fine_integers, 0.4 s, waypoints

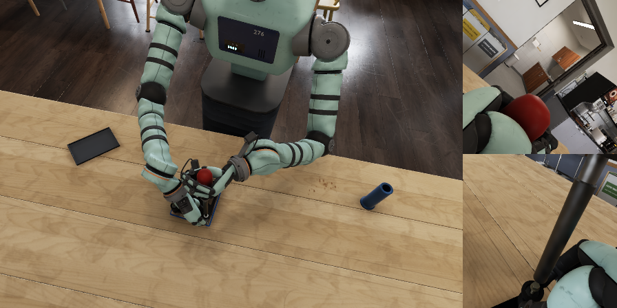R 600 51 804, -27 34 -90, 79 61 -1, 4, tips 13 28 105, 13 52 105, 6 37 56. L 608 9 1031, 21 -97 13, -98 -20 8, 0, tips 12 -39 101, 17 -36 102, 4 -38 102. Base. Camera 846 158 1554, -53 -12 -84, -32 94 7
59979,5050,80360,-12036,-24364,-2681,423,1282,2783,10452,1291,5214,10510,578,3718,5613,60772,863,103146,12807,-9503,13686,0,1164,-3876,10050,1730,-3649,10249,393,-3773,10226,0,0,0

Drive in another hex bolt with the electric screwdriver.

59978,5086,80290,-12036,-24370,-2676,0,1309,3572,10250,1386,4538,10323,571,3717,5600,60799,939,102302,12827,-9540,13679,0,2260,-6168,8761,1444,-949,8116,409,-3063,9783,-2,-14,-3
